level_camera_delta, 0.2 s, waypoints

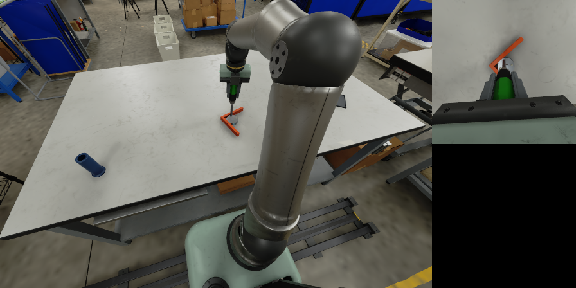R 71 411 571, 2 100 5, 100 -1 -5, 27. Base. Camera 551, 0 80 60, 100 0 0

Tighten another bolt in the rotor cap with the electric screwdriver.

R498519499498500502473
